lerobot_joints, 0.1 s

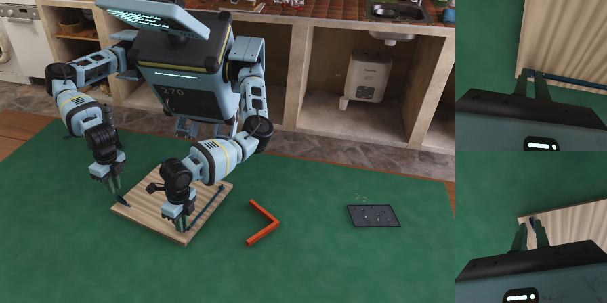R joints 128 17 -108 79 -80 76 -17, 576 -78 78, 1 0 -100, -97 22 -1, 17. L joints 105 23 -71 63 -108 94 -66, 642 188 48, -1 -2 -100, -97 23 0, 15. Torso joints 351. Base. Camera 1306 541 889, -76 -23 -60, -28 96 -1
{"right_j1.pos": 128.2, "right_j2.pos": 17.1, "right_j3.pos": -107.5, "right_j4.pos": 79.3, "right_j5.pos": -80.5, "right_j6.pos": 76.0, "right_j7.pos": -16.9, "right_grip.pos": 16, "left_j1.pos": 104.9, "left_j2.pos": 22.7, "left_j3.pos": -70.9, "left_j4.pos": 62.9, "left_j5.pos": -107.7, "left_j6.pos": 93.9, "left_j7.pos": -66.4, "left_grip.pos": 14, "t1.pos": 351.1, "forward.pos": 0.0, "left.pos": 0.0, "turn_left.pos": 0.0}

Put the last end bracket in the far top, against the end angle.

{"right_j1.pos": 128.2, "right_j2.pos": 17.1, "right_j3.pos": -107.5, "right_j4.pos": 79.3, "right_j5.pos": -80.4, "right_j6.pos": 76.0, "right_j7.pos": -16.9, "right_grip.pos": 16, "left_j1.pos": 104.5, "left_j2.pos": 22.6, "left_j3.pos": -71.3, "left_j4.pos": 62.8, "left_j5.pos": -108.0, "left_j6.pos": 93.6, "left_j7.pos": -66.2, "left_grip.pos": 11, "t1.pos": 351.1, "forward.pos": 0.0, "left.pos": 0.0, "turn_left.pos": 0.0}
